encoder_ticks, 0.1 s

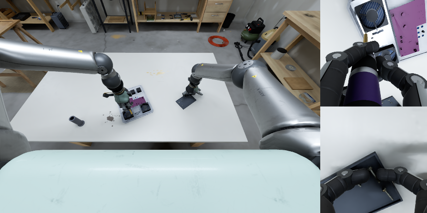R joints 80 17 -129 51 -47 10 -148, 657 -248 4, 10 -5 -99, 21 -98 7, 8, tips 0 -14 129, 23 102 129, 0 11 129, -23 103 129. L joints 104 42 -123 117 -61 -4 -18, 468 201 175, 7 -4 -100, 100 0 7, 24, tips 0 9 144, 23 -2 147, 0 -33 146, -23 10 140. Torso joints 800. Base. Head 0 60. Camera 122 1 750, 50 0 -87, 0 -100 0
2959,2239,578,2630,1511,2167,364,8,0,-14,129,23,102,129,0,11,129,-23,103,129,3235,2521,653,3383,1348,2004,1845,24,0,9,144,23,-2,147,0,-33,146,-23,10,140,800,0,0,2048,2047,2732

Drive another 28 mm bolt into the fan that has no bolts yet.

2954,2236,577,2622,1514,2170,362,1,0,-9,129,23,103,130,0,9,130,-23,102,130,3234,2518,654,3384,1347,2005,1849,9,0,-9,135,23,-2,147,0,-6,138,-23,12,139,800,0,0,2048,2047,2732
